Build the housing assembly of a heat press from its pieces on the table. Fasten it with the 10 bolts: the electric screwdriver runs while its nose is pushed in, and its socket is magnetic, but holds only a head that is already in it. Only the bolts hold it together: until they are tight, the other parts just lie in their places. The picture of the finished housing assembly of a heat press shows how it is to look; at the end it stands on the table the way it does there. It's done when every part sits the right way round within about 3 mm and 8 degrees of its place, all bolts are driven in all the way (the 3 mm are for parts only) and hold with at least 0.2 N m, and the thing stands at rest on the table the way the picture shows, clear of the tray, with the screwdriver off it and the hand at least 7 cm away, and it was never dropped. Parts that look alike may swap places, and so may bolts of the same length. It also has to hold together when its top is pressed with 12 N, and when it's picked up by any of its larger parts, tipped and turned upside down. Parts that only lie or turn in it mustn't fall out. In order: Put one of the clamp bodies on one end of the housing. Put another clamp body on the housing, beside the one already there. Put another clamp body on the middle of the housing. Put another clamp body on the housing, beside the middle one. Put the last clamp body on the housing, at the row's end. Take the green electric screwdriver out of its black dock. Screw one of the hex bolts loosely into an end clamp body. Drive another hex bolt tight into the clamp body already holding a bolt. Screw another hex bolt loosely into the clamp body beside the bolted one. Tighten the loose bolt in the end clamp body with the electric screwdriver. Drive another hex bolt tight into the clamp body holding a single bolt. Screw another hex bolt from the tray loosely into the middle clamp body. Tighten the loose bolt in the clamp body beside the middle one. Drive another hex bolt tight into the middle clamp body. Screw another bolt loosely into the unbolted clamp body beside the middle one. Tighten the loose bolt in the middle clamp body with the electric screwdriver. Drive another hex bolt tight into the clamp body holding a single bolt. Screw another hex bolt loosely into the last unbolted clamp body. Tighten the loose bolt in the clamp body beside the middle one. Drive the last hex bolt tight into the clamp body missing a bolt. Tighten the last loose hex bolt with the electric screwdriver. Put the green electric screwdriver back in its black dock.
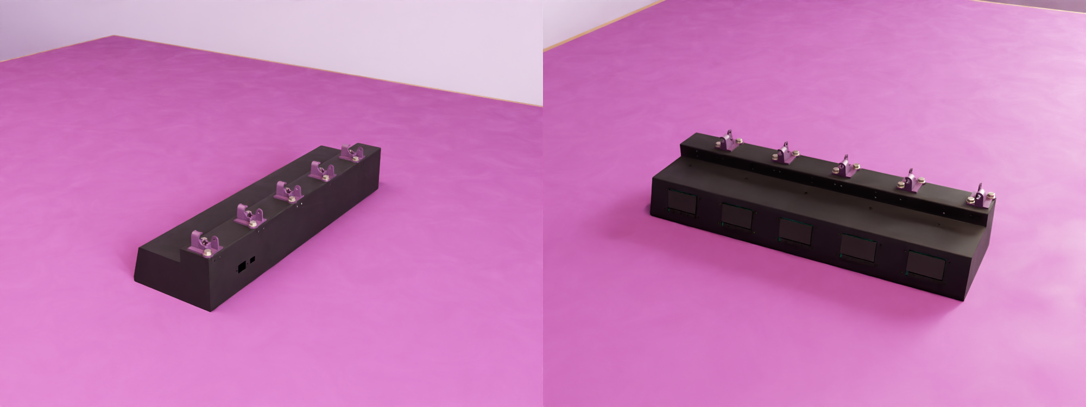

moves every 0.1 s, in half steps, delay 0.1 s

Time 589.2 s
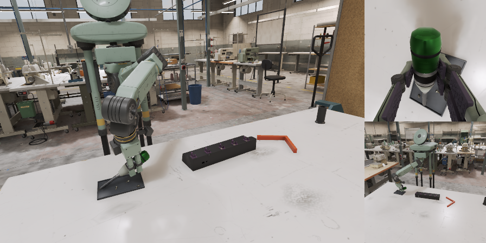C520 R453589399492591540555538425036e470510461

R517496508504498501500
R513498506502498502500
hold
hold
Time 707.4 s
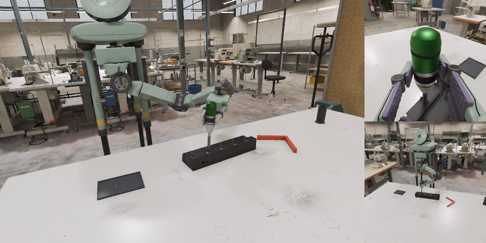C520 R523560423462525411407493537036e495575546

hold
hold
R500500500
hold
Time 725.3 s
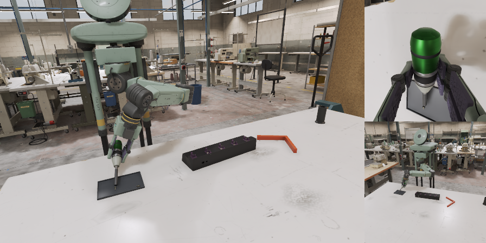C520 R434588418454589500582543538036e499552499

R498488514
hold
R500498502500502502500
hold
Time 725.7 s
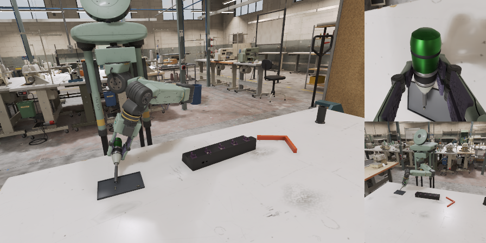C520 R433587420454589500582543538036e500551500

R500498500500500500500
hold
hold
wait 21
R500498502500500498500
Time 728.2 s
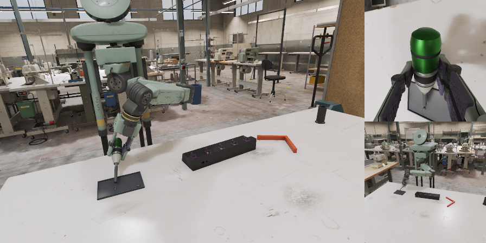C520 R433587420454589500582543537036e500551500

R500500500500506486500
R500502498502514469500
R500502498503518461500
R500502498505518459500
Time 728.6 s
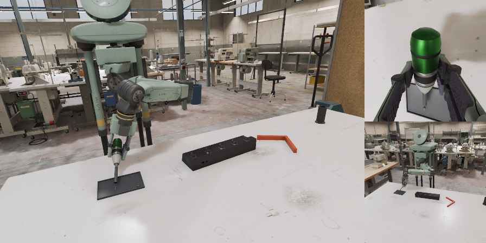C520 R433588420468595504590530532036e499546496

R502500498505520459500
R502498498507520461500
R499498496507518463500
R499498494509518463500e458444441
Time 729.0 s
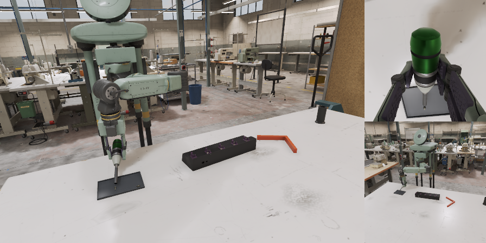C520 R434588419498599511598500519036e494534483

R501498492509514473500e464446456
R501500492504508485500e475460475
R501500494501504494500
hold
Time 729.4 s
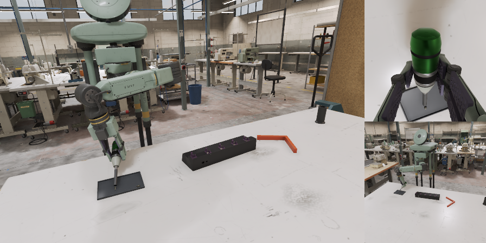C520 R434589418517597515598482509036e486523474

R500498500
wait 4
R500500500
hold
R500500502
hold
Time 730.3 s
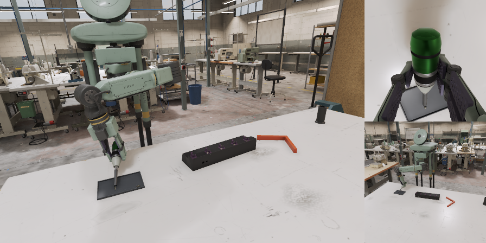C520 R434589417517597515598481509036e486523473

hold
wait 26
R500500498
R501500494
R501498492
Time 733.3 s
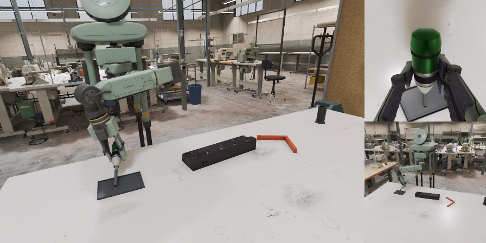C520 R434589417517597515598481509036e486523473

R501498492
R499498492
hold
R500500498
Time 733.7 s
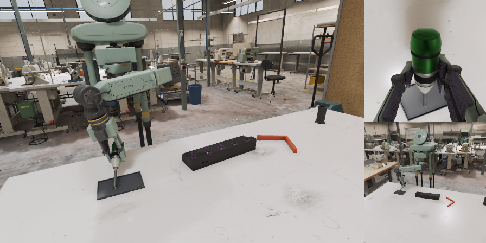C520 R434589415517597515598481509036e485523472

R504500498
hold
R504500498
R502500498
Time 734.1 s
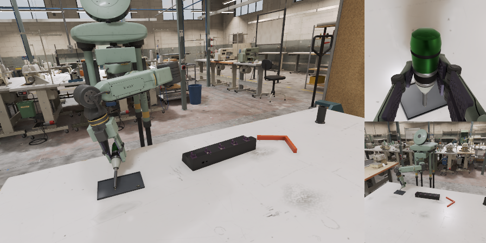C520 R434589415517597515598481509036e485523472

R499500496
R499498496
R501498492
R502498488
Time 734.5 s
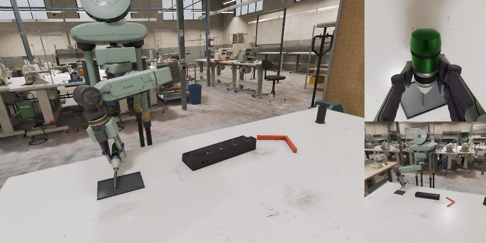C520 R434589414517597515598481509036e485523472

R502498486
R502500486
R503498490
R501498494
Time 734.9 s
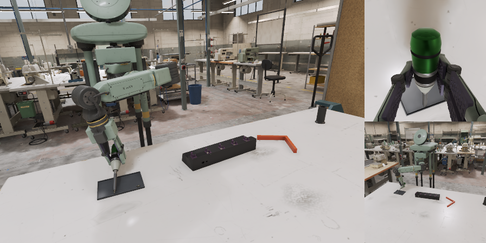C520 R435589411517597515598481509036e484523470

R501498496
R501498496
R501498496
R501498496
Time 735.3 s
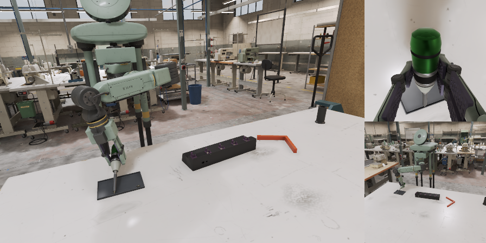C520 R435589410517597515598481509036e483523470

hold
R500500500500500498500
R498500500501504492500
R498498498504508485500e475468481
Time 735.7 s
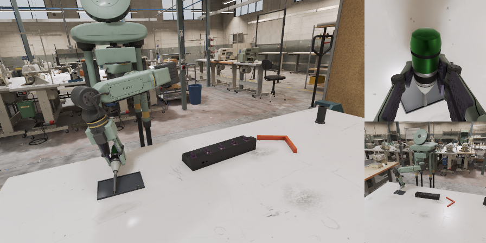C520 R435589410518597515598480509036e483523470

R500498498506508481500e467454478
R500498498504508483500
R500500500501506490500
hold
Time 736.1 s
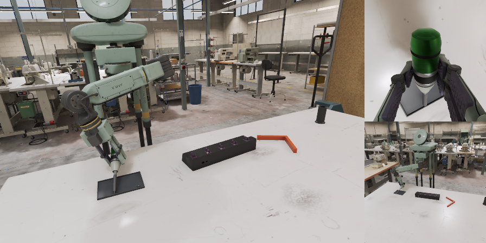C520 R435589410531594516595468502036e477517465

R500496500
R501494504500498502500
R499494510501496506500
R496494515499496508500
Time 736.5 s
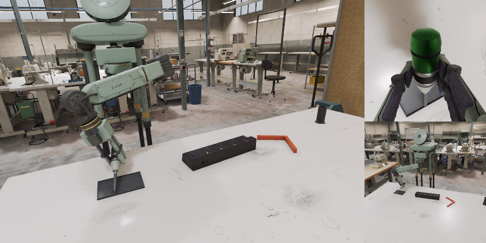C520 R435589410531594516595468503036e477516466

R494496519497496510500
R496498517499496510500
R497498508
R498498502500498500500
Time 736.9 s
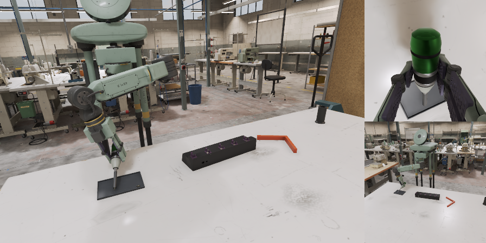C520 R435588414524596516597475506036e481517469

hold
hold
hold
hold
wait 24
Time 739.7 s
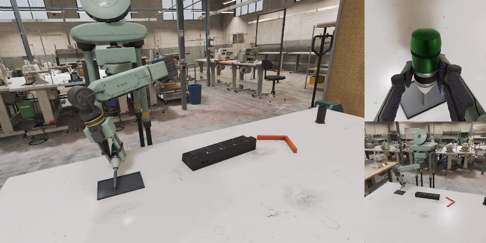C520 R434588414524596516597475506036e481517469

hold
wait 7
R508488499496496501500
R520470497492490503500
R532460496483476506500
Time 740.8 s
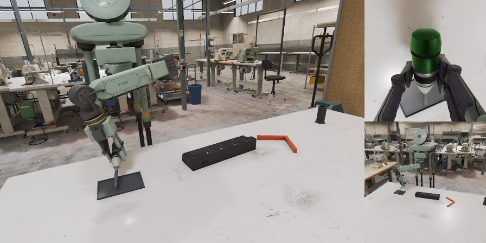C520 R436587414523596515597475509036e482516470

R540460495469458508500
R546464496461446511500
R550464498462442517500
R552466497464442521500
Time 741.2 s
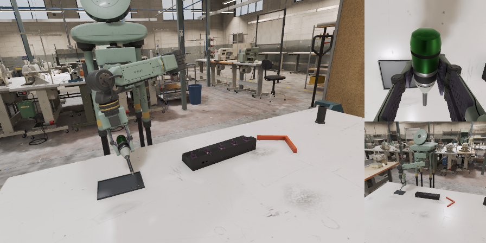C520 R445579413514599497589489545036e490513483

R552468495467442522500
R554468495467442526500
R552468495468444530500
R552470495470446534500
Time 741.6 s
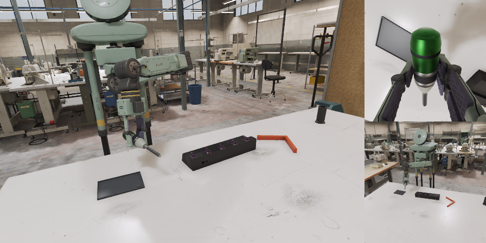C520 R456572412501597475560520578036e499515504

R554470495472446536500
R556470495475446540500
R556470495475448541500
R556472495478450545500
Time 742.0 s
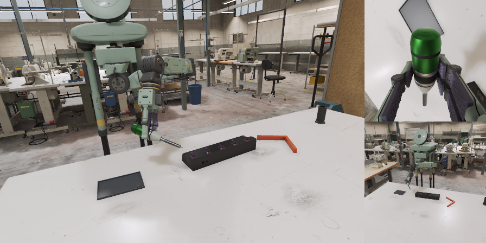C520 R468565410489588454514548587036e504524521

R552474497480454547500
R554472497480454551500
R554472497483458553500
R554474495483460557500
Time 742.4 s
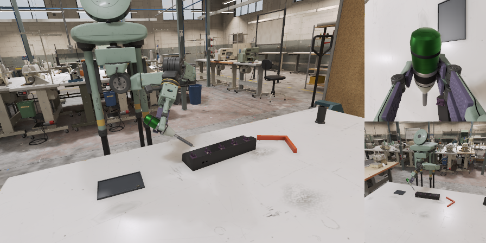C520 R480559410479573435464556575036e505536535

R556476495485462558500
R556476495486464560500
R552474495488468562500
R548478496490472562500
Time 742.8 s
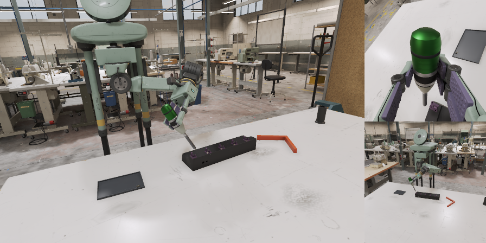C520 R493554408470553421424536554036e503550542

R548482496490476564500
R544488498491482554500
R536498499494488535500
R522500499498494516500
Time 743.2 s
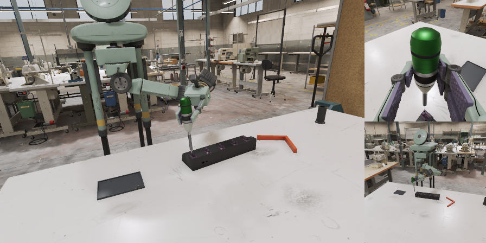C520 R502551408464533413408503539036e501562543

R508500499499498504500
hold
R498498500500500500500
R500498502
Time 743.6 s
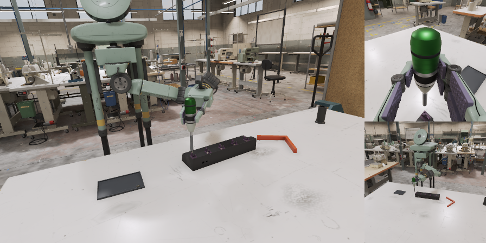C520 R504552408464531412407499537036e500564542

hold
hold
hold
hold
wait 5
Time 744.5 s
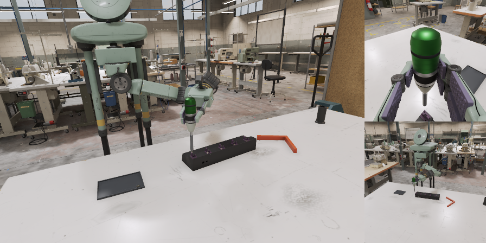C520 R504552408464531412407499537036e500564543

hold
hold
hold
hold
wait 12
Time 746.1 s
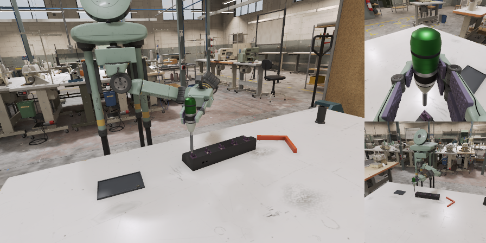C520 R504552408464531412407499537036e500564543

hold
hold
hold
hold
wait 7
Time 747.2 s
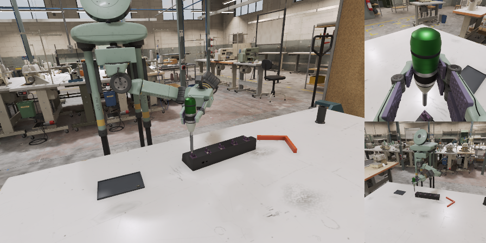C520 R504552408464531412407499537036e500564543

hold
hold
hold
hold
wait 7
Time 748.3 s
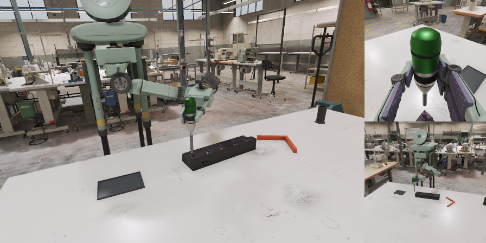C520 R504552408464531412407499537036e500564543

hold
hold
hold
hold
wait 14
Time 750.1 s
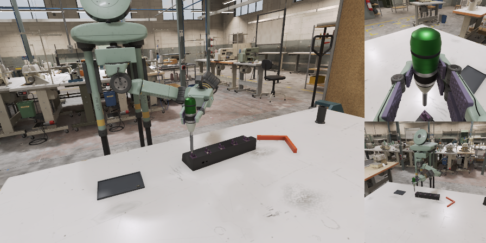C520 R504552408464531412407499537036e500564543

hold
hold
hold
hold
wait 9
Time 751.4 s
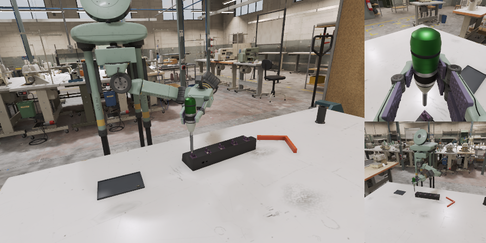C520 R504552408464531412407499537036e500564543

hold
hold
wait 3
R500502502
R501506504
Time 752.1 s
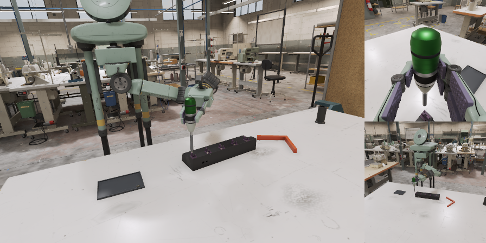C520 R504552408464531412407499537036e500564543

R501508506
R503508508
R503508506
R501508504
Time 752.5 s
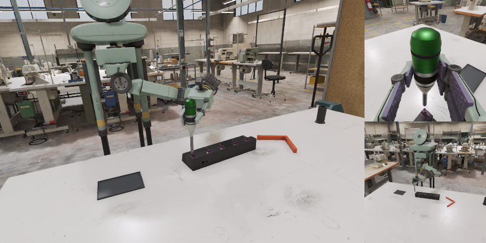C520 R505553409464531412407499537036e499566544

R498510502
R500508502
R502508500
R502508500
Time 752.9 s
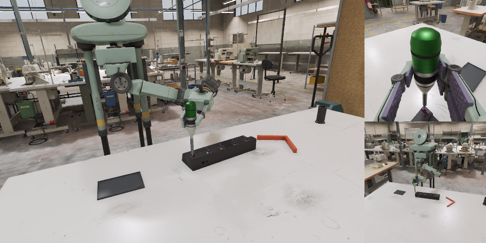C520 R505556409464531412407499537036e499567544

R498506502
R498502502
R500500500
R500502500
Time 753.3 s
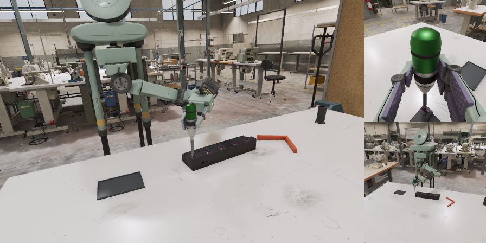C520 R505557410464531412407499537036e498568544

hold
R500502502
R500502502
R500502500
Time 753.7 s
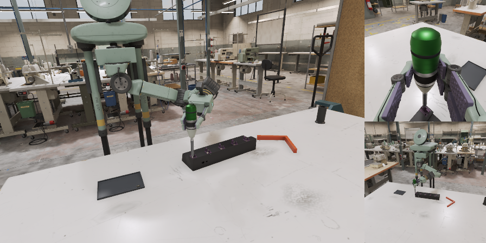C520 R505558410464531412407499537036e498568544

hold
R500500500
hold
R500500500
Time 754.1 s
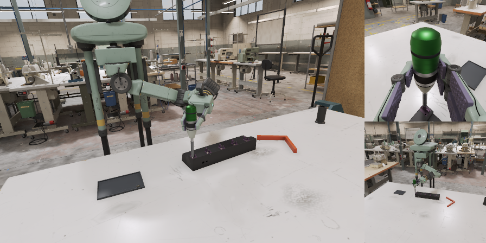C520 R505558410464531412407499537036e498569544

R500500500
hold
R502500500
hold
R500500500
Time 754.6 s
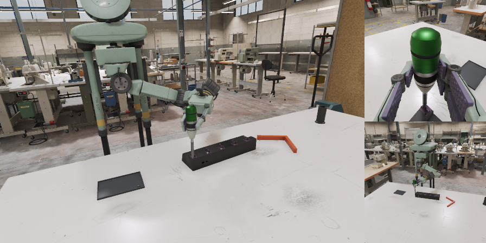C520 R505559409464531412407499537036e498569544

hold
hold
R500498500
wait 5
R500500502
R500502502
hold
